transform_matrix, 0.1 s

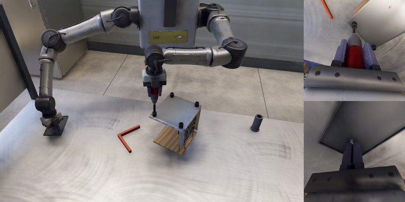R 354 -621 17, 7 7 -99, -75 67 -1, 2. L 460 -99 327, 0 1 -100, -4 100 1, 34. Base. Camera 1281 -154 960, -77 4 -64, 6 100 -1
right matrix: -0.663 -0.745 0.073 0.354 -0.741 0.667 0.074 -0.621 -0.104 -0.005 -0.995 0.017; gripper: 0.002
left matrix: -0.999 -0.040 0.003 0.460 -0.040 0.999 0.005 -0.099 -0.003 0.005 -1.000 0.327; gripper: 0.034
base: 0.000 0.000 0.000

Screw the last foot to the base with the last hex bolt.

right matrix: -0.662 -0.746 0.074 0.354 -0.742 0.666 0.076 -0.620 -0.106 -0.004 -0.994 0.015; gripper: 0.000
left matrix: -0.999 -0.040 0.007 0.460 -0.040 0.999 -0.001 -0.099 -0.007 -0.001 -1.000 0.322; gripper: 0.000
